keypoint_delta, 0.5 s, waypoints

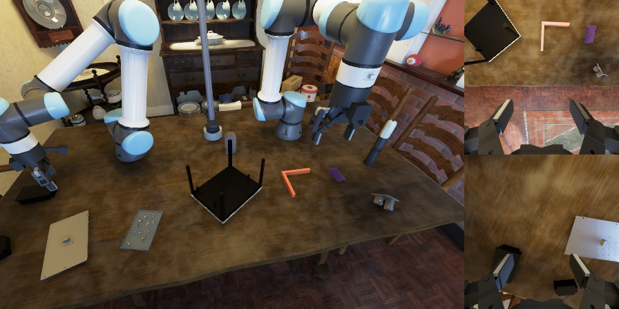R -643 552 503, 2 100 0, 58 -1 -81, 85. L 263 325 445, 0 100 0, 98 0 20, 85. Camera 1446, 0 66 76, 100 0 0

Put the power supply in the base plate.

R354564532530499515465501484 L500500500500500500500500500
